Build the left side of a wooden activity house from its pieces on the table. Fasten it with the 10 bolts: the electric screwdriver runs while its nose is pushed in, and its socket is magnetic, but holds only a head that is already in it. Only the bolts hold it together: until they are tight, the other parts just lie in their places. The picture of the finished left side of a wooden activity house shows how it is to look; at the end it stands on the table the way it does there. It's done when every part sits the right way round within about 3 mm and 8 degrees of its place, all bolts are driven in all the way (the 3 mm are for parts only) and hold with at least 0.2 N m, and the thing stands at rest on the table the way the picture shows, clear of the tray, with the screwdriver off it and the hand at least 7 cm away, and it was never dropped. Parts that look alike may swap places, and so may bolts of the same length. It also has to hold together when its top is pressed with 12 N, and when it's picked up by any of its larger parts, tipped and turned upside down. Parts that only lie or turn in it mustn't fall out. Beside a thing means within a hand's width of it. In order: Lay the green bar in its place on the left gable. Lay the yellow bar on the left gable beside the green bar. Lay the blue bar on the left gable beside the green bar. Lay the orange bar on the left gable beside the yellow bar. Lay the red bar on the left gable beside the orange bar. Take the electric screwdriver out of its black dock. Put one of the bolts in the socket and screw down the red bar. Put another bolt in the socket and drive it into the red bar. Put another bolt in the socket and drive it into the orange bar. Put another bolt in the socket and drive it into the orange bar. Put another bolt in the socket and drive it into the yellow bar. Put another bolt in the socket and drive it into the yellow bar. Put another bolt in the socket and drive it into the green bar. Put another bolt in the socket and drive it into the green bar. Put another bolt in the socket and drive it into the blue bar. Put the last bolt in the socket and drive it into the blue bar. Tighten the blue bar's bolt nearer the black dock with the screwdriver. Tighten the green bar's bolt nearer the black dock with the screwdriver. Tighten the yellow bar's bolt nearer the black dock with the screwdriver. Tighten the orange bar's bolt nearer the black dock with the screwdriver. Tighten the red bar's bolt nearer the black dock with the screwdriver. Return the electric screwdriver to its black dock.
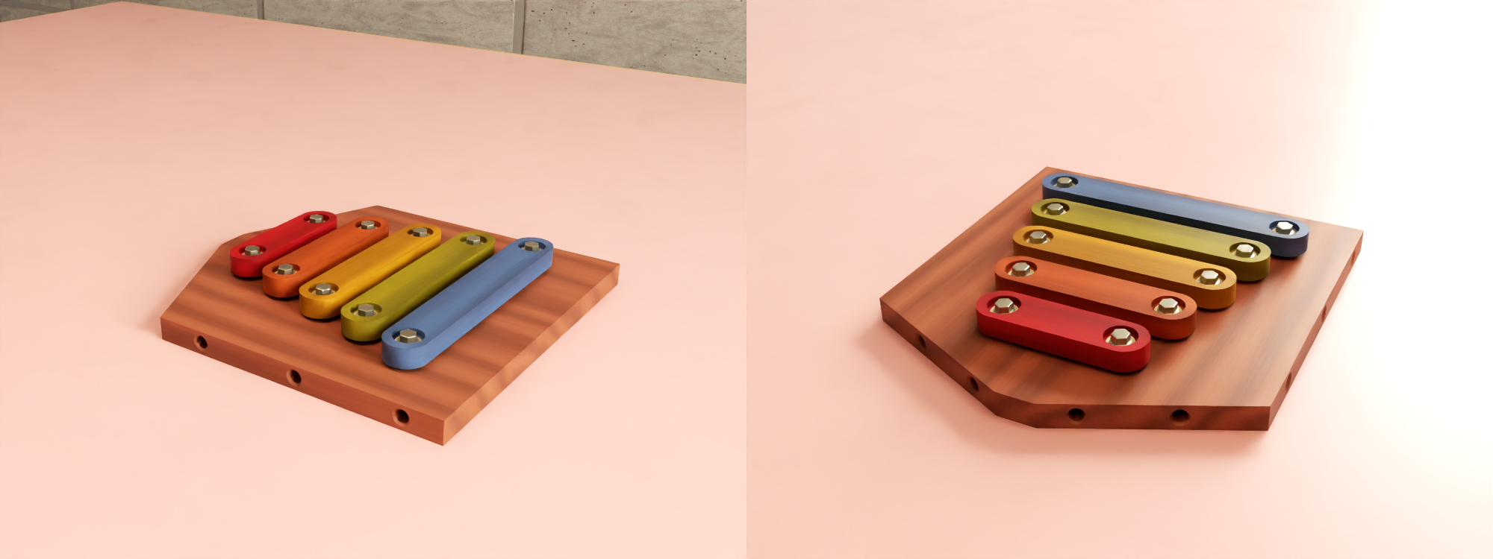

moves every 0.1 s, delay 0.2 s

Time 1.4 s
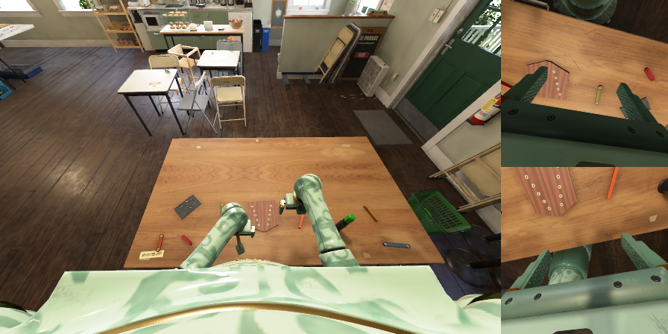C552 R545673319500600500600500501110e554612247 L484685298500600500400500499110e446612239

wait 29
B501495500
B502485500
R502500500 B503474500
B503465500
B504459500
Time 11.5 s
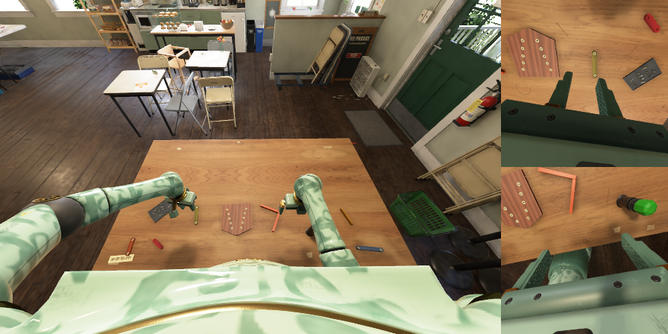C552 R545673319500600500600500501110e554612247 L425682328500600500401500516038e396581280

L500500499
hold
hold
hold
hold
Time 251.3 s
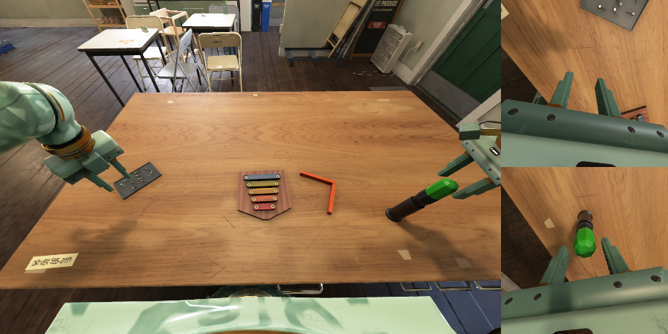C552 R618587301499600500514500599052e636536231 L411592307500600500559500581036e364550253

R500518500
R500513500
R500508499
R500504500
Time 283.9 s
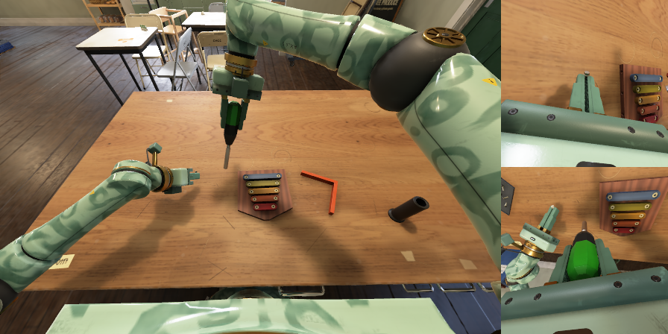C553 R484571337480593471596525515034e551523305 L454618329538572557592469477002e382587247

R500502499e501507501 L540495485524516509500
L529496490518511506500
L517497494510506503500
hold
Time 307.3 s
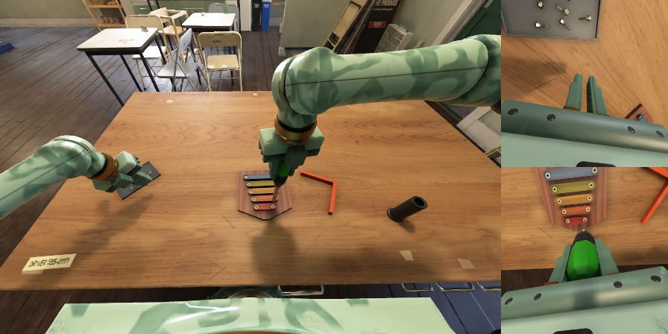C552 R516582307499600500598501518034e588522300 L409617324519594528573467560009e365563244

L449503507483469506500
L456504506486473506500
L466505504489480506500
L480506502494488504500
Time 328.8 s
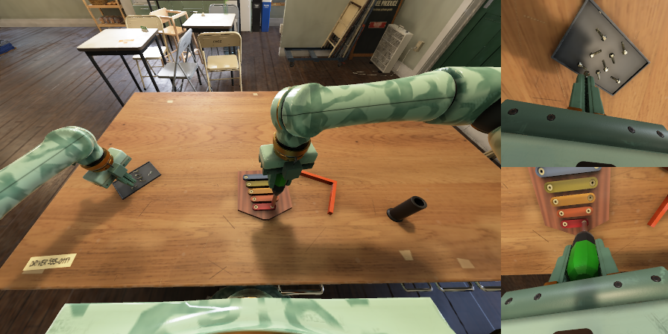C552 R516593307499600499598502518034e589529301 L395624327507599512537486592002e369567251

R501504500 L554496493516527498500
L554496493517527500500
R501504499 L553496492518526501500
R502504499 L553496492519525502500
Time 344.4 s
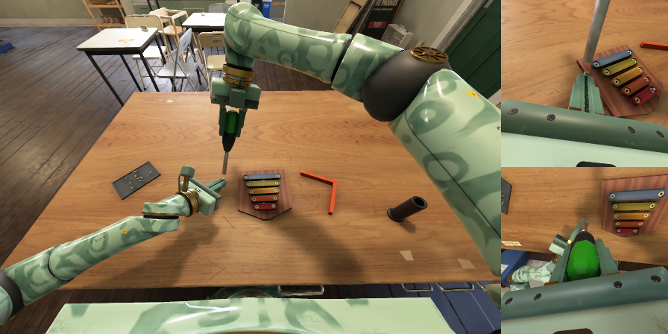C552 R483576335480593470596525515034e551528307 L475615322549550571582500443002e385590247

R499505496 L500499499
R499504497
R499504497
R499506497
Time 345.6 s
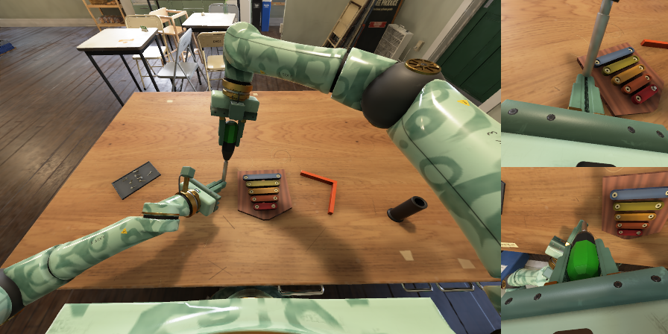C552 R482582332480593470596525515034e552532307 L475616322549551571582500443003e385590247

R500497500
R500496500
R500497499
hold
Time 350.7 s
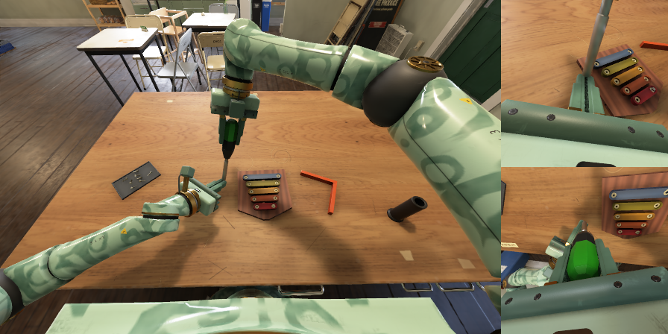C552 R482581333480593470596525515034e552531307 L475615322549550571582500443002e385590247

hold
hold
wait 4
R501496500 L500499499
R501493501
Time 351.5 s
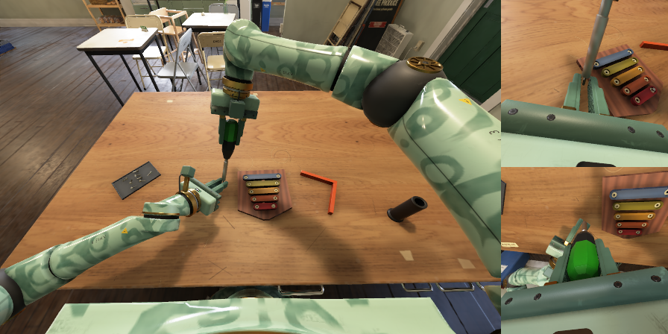C552 R482581332480593470596525515034e552531307 L475615322549550571582500443012e385590247

R502489502 L499498498
R504484502501500500500 L496497494
R508483498502500499500 L492495489
R512487489504500497500 L487492484500500501500
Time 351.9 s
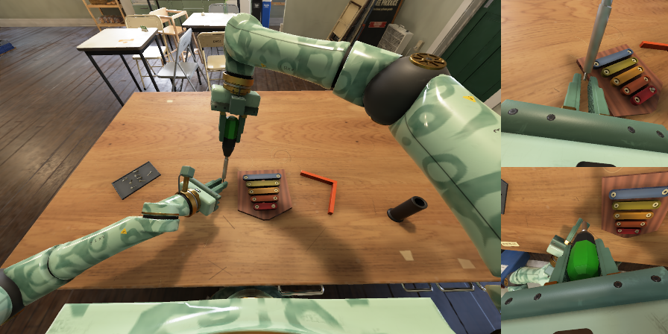C552 R483578333480593470596525515034e552530307 L475615322549550571582500443012e385590247

R517494478507500495500 L481492484498500502503
R522501468510500494500 L473495491494500504500
R525505461511500493500 L465500501490500507495
R526507459511500492500e529489495 L459504511486500510500
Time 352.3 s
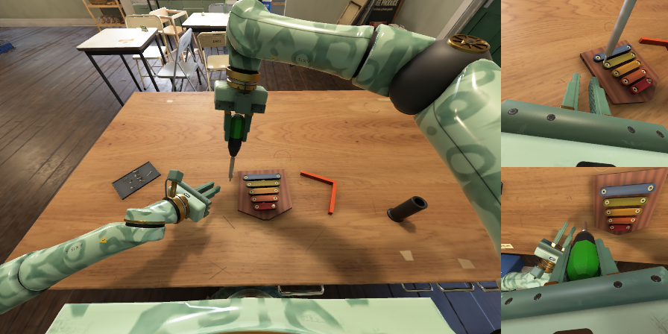C552 R488575327485596478597519517034e559525306 L468612316548553570582500443015e379585244

R525507461510500492500 L454506517484500511500
R521507466509500493500 L452505519483500512500
R516506474507500494500 L451504519483500512500
R509506484504500496500 L451504517483500512500
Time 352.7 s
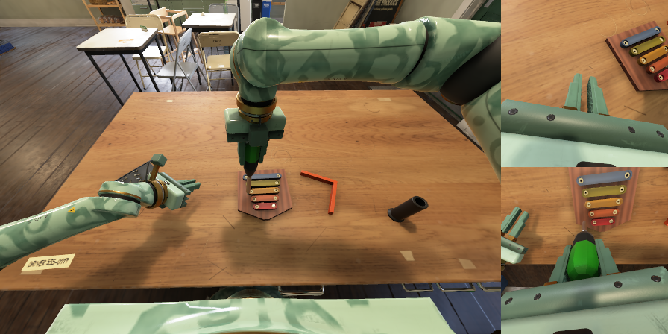C552 R498578311495600495598506518034e572520304 L451614321540571558582500443010e370570248

R504506492 L451504517483500512500
R502505497 L451504518482500512500
R501504499500500500500 L452503518482500511500
R501503499 L453503517483500511500
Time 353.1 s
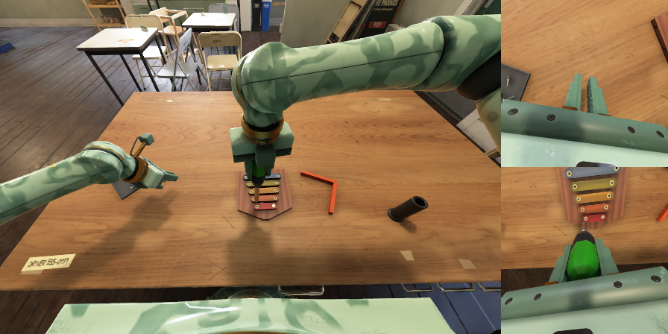C552 R502581305500600500598500518034e574517303 L430616329526589538582501443010e367560254

L453503517483500512500
L454503517483500512500
L459503515485500511500
L467504511489500509500
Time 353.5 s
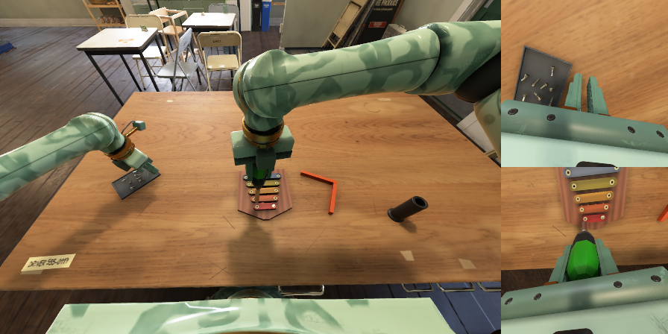C552 R502582305500600500598500518034e574518304 L411617336511598515582499443010e370558262

L478505507493500506500
L489506503496500504500
L497506500
L500505499
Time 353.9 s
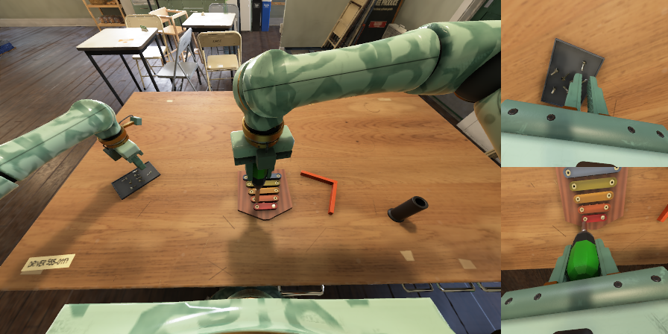C552 R502582305500600500598500518034e574518303 L398619341502600501582499442010e375558271

hold
L500501500
hold
hold
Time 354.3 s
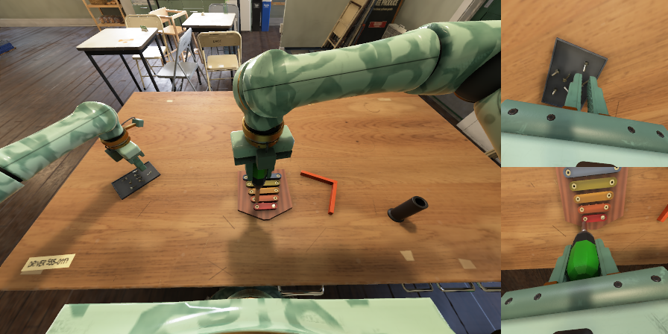C552 R502582305500600500598500518034e574518303 L398621341500600500582500443010e376558272

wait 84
R500499499 L500500499
R501502499 L500504499
R501506499 L500509499500501500500
R501510500 L500515499500502500500
R501512500 L499517499500502500500
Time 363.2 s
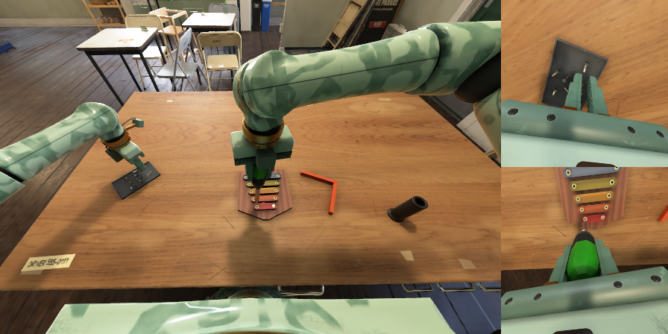C552 R502583305500600500598500518034e574519304 L398621341500600500582500443010e377559272

R501511499 L499516499501502500500
R500508499 L500512499
R500505499 L500509499
L500507499
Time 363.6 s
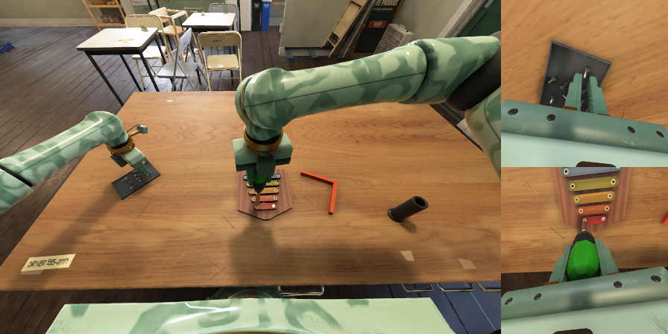C552 R503588305500600500598500519034e575522304 L398628341500600500580500440010e378562272

R500500500 L500506500
R500500501 L501504500
R500500500
R499501499501500500500
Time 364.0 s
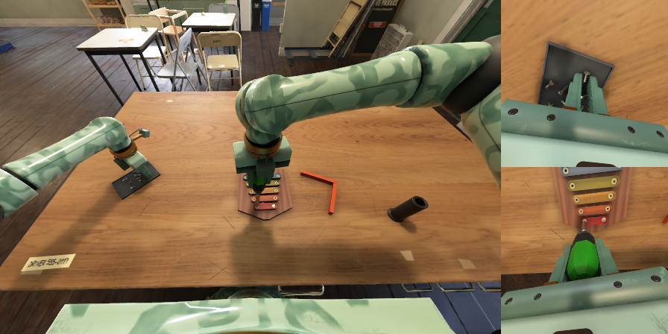C552 R503589306500600500598500518034e574523304 L398632341500600500580500440010e378563272

R500501498
hold
R502500499
hold
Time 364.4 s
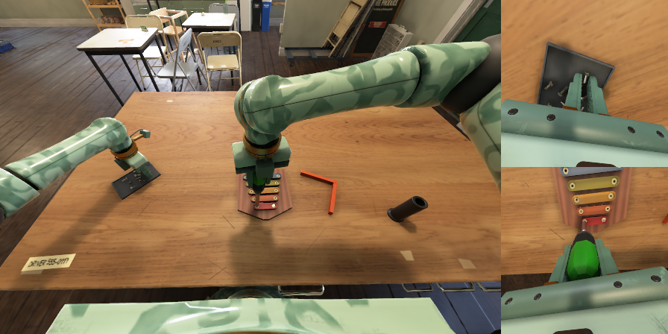C552 R502589305500600500598500518034e574523305 L398632341500600500580500440010e379564272

R502501500
R501501501
R500501501
R499499500
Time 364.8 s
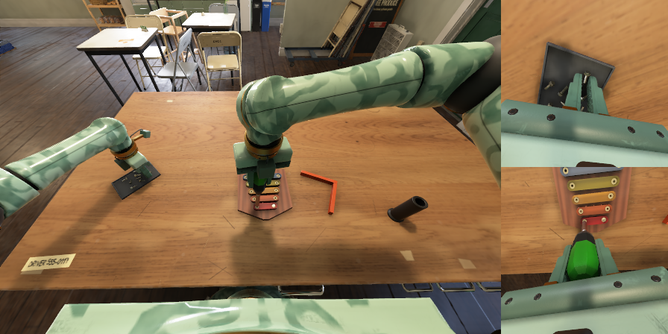C552 R503590305500600501598500519034e575523304 L398632341500600500580500440010e379564272

hold
hold
hold
hold
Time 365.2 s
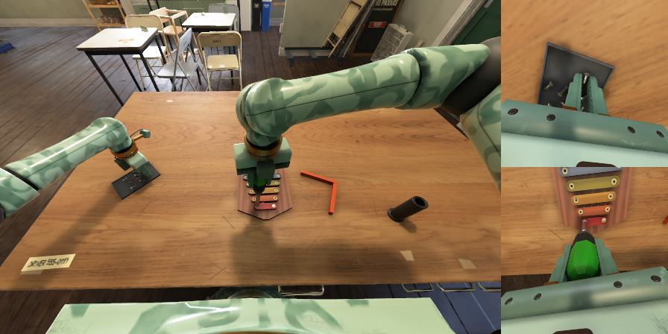C552 R503590305500600500598500518034e574524304 L398632341500600500580500440010e379564272

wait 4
L500500500500500500490
hold
R500499500
hold
R500500499
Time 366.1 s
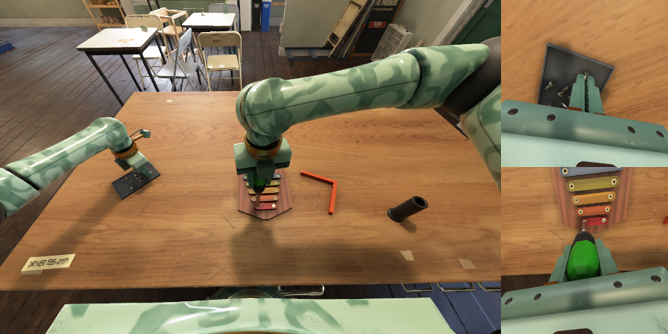C552 R503590305500600500598500518034e574524304 L398632341500600500580500440002e379564272

R500501499
R500502499
R500502500
R500502499 L500499499
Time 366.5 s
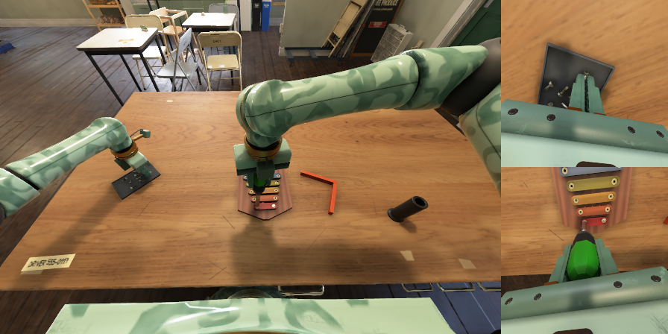C552 R503591305500600500598500518034e574524304 L398632341500600500580500440002e379564272

R499502499 L500497499
L500492499
L500486500
L500484500
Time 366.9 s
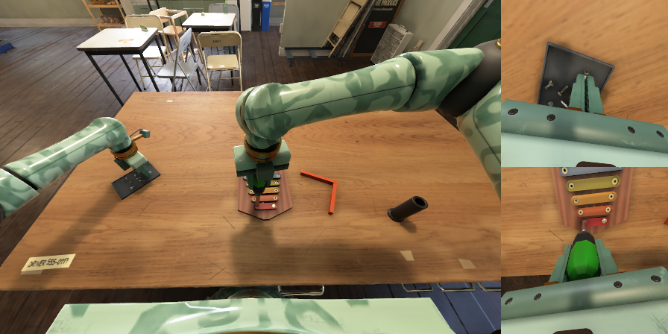C552 R503592305500600501598500518034e574525305 L398631340500600500580500440002e378563272

L501485500
L500489499
L500494500
hold
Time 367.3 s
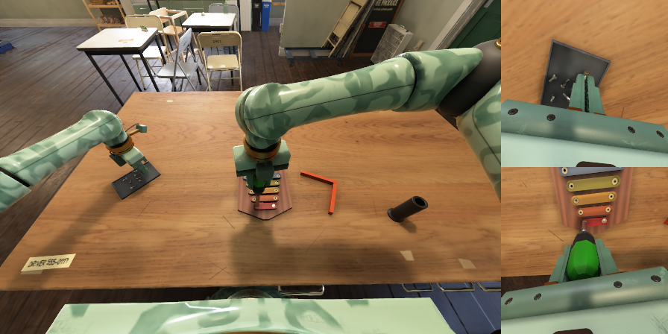C552 R503592306500600500598500518034e574525305 L398625341500600500580500440002e377561271

hold
hold
hold
hold
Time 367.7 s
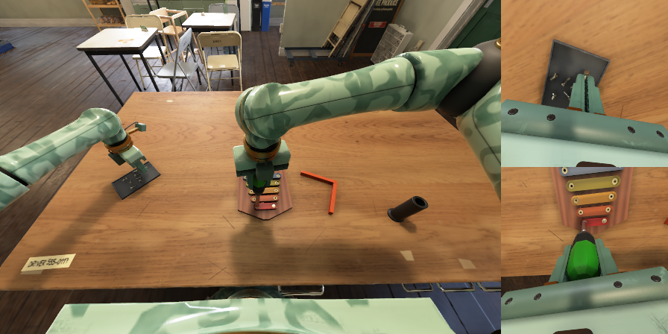C552 R503592305500600500598500518034e574525305 L398625341500600500580500440002e377560272

hold
hold
hold
hold
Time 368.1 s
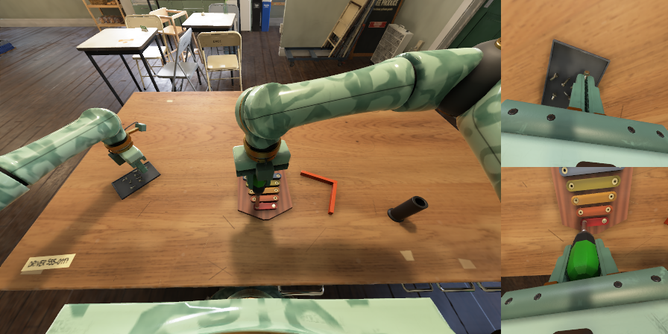C552 R503592305500600500598500518034e574525305 L398625341500600500580500440002e377561272

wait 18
L505499498501500499500
R500502500 L512499496503500497500
R500503500 L524498493507500495500
R500504499 L537497491510499493500
R500504500 L546496488513499491500
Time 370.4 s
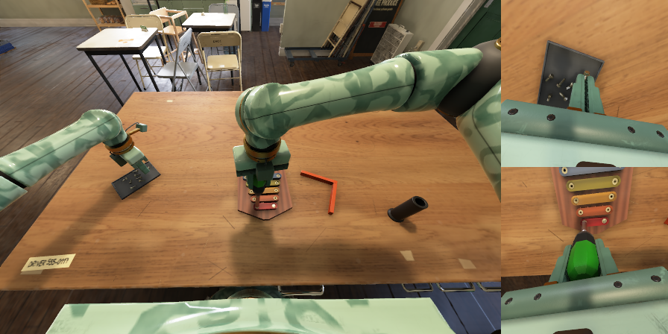C552 R503592306500600500598500518034e574525305 L401624340503600503580500440002e376561270

L551496487514500490500
L552495487514500489500
L552495487514499489500
R499503499 L551494486515499489500
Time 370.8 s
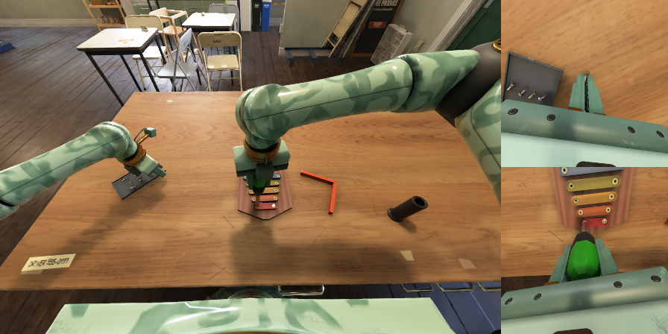C552 R503593306500600500598500518034e574525305 L420623335514597522580502441002e373562264

L552495486515500489500
R500502498 L552495486515500489500
L552495486515500489500
R501502499 L552494486515499489500
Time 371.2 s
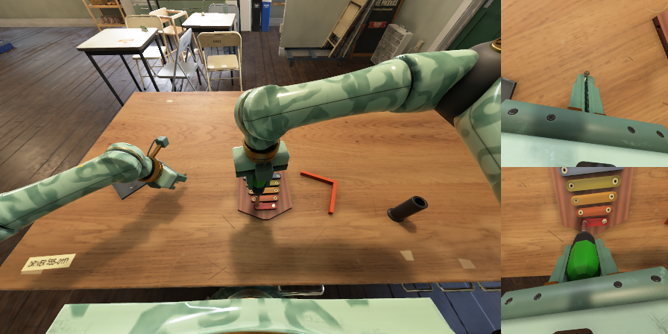C552 R502593306501600500598499518034e573525305 L442621329528587541581501442002e372567259

R501502499 L552494485514499489500
R502502499 L551493485514500489500e523536487
R502503500 L551493486515500489500
R501503501 L548495489514499490500
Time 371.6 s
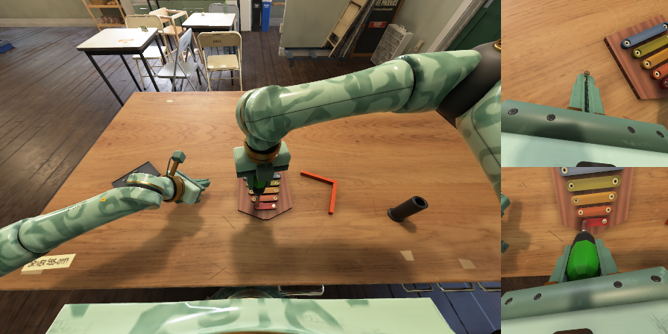C552 R503593305500600501598500519034e574525305 L463619323540571558582500443002e377578256

L545498491513499491500
R500502501 L536504499509500494500
R499502501 L526510507506500497500
R499502500e499506501 L516515511
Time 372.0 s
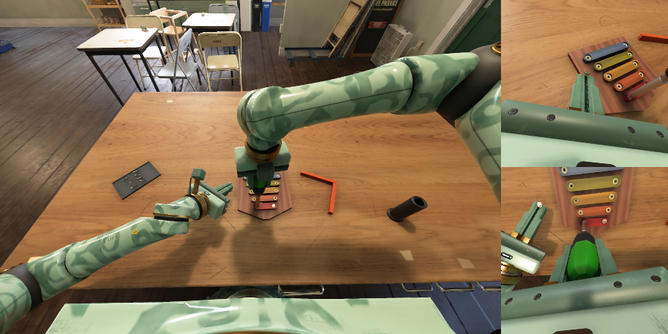C552 R503593306500600500598500519034e575526305 L483618319548553570582499443002e390593250

R499502499 L510519511501500499500
L505518509
R500501498 L503515505
L501511502
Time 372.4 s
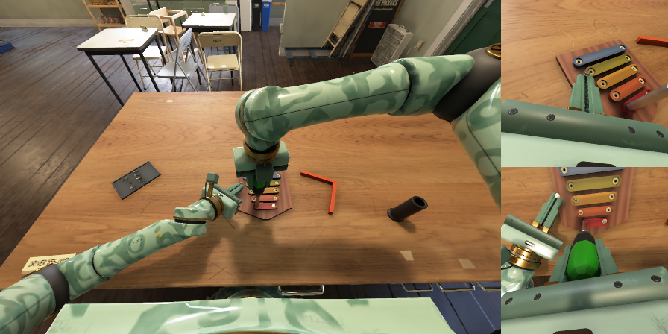C552 R502593306500600500598500518034e574527305 L489624323549550572583500444002e397599250

R501502500 L500508500
L500505500
L500503500
hold
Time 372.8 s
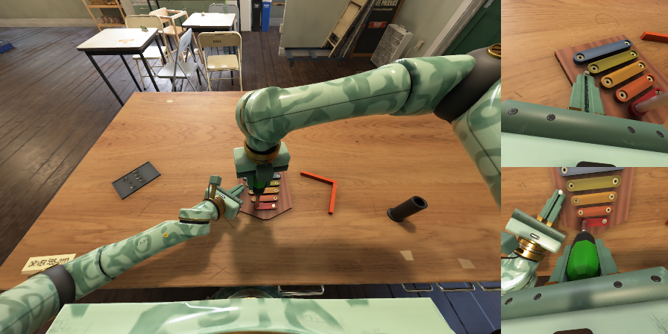C552 R503593306500600500598500519034e574527305 L490628324549549572583500444002e399600250

hold
R500502500
hold
hold
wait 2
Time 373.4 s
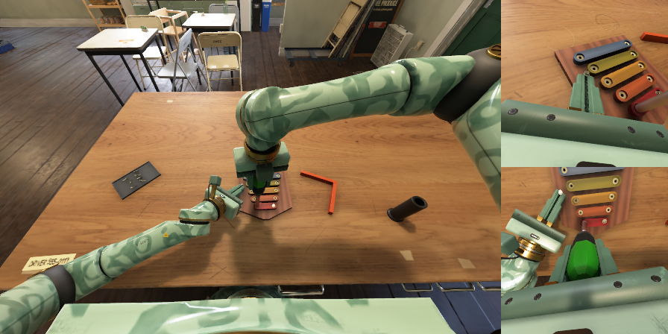C552 R503593306500600500598500518034e574527305 L490628324549549572583500444002e399600250

hold
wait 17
R500503500
R500504500
R500505500
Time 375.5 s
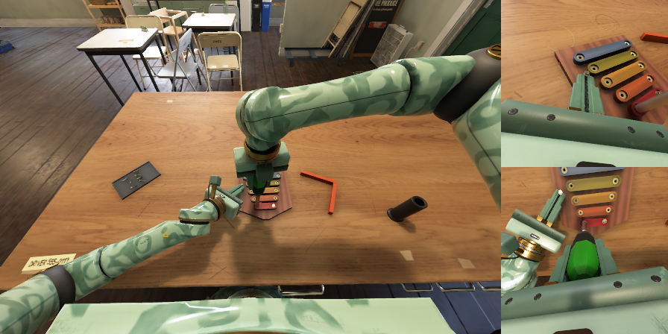C552 R503593306500600500598500518034e574527305 L490628324549549572583500444002e399600250

R500505500
R500505500
R501505500
hold
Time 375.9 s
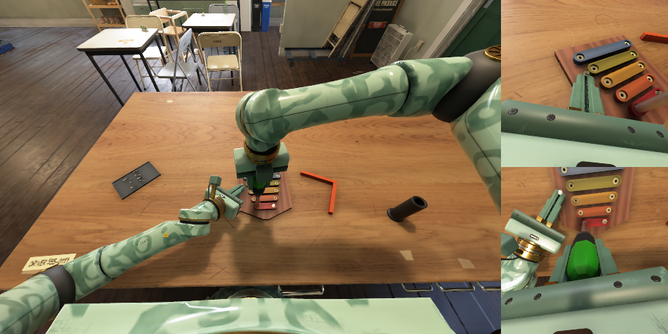C552 R503594306500600500598500518034e574527305 L490628324549549572583500444002e399600250

R500505500
hold
hold
hold
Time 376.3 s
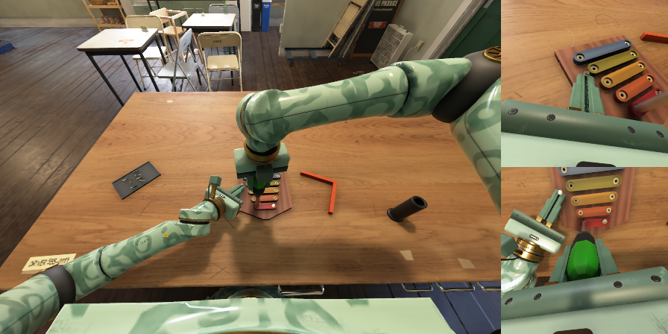C552 R503594306500600500598500518034e574528305 L490628324549549572583500444002e399600250

hold
hold
R501504500
hold
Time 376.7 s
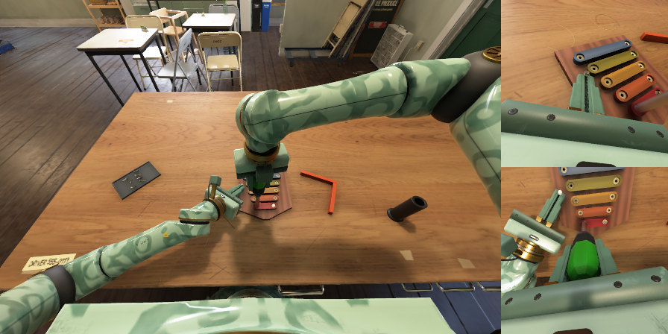C552 R503595306500600500598500518034e574528305 L490628324549549572583500444002e399600250

hold
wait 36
R500503500
R500502500
R500499500
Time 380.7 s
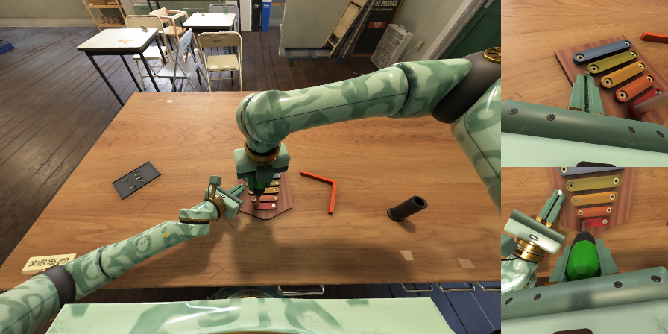C552 R503595306500600500598500518034e574528305 L490628324549549572583500444002e399600250

R500495500
R500492499
R500487499
R499480501
